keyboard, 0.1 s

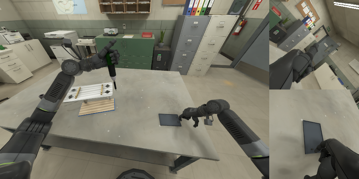R 354 570 314, 16 98 -12, -76 20 62, 47, tips 15 4 123, 15 89 124, 6 44 74, -10 41 66, -21 39 59. L -64 155 422, 97 -4 -23, -22 11 -97, 0, tips 65 -95 80, 22 -38 72, 5 -38 75, -12 -35 73, -29 -44 76. Base. Head 7 38. Camera 1377, 0 65 76, 100 1 0

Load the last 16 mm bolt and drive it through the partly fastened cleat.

R> x1 L> a23 f1 w7 q1
